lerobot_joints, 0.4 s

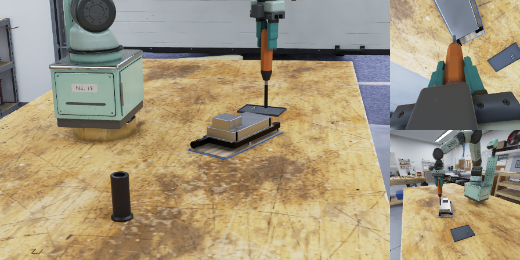R joints -31 36 -36 96 24 55 120, 500 18 280, 0 -1 -100, -72 70 -1, 32. Camera 637 -1728 570, -19 94 -30, 98 19 -2
{"j1.pos": -30.6, "j2.pos": 36.0, "j3.pos": -35.6, "j4.pos": 96.4, "j5.pos": 24.1, "j6.pos": 55.4, "j7.pos": 120.5, "grip.pos": 34}

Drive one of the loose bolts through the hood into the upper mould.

{"j1.pos": -31.2, "j2.pos": 39.7, "j3.pos": -37.9, "j4.pos": 93.8, "j5.pos": 27.8, "j6.pos": 56.4, "j7.pos": 132.3, "grip.pos": 0}
